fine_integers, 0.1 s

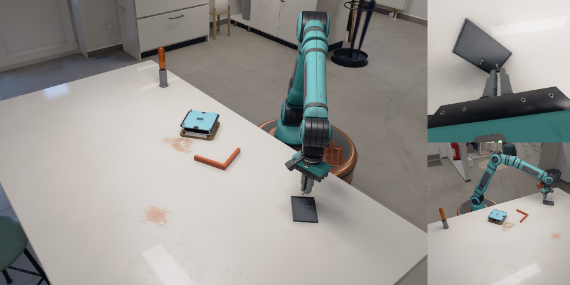R 381 730 808, -2 -1 -100, 47 -88 0, 8. Base. Camera 948 1628 1691, -22 -79 -57, -96 27 0
38143,72974,80825,30414,7664,-297,834,0,0,0

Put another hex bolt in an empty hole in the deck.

38995,70058,82963,30736,5498,-1262,40,4,-13,0
